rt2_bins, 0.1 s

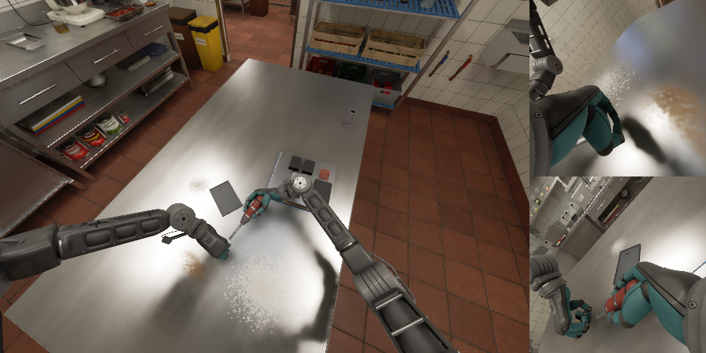R 465 56 834, -73 61 -30, 68 64 -37, 27, tips 14 23 124, 24 64 125, 6 66 126, -10 43 56. L 343 162 772, 9 -11 -99, 64 76 -3, 0, tips 18 -39 106, 19 -52 108, 7 -44 69, -10 -41 61. Base. Head 0 58. Camera 228 0 1477, 52 0 -85, 0 -100 0

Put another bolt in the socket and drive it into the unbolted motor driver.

0 123 132 123 128 128 128 223 128 128 128 128 128 128 128 128 128 128 128 128 128 128 124 129 128 127 254 128 128 128 128 128 128 128 128 128 128 128 128 128 128 128 128 128
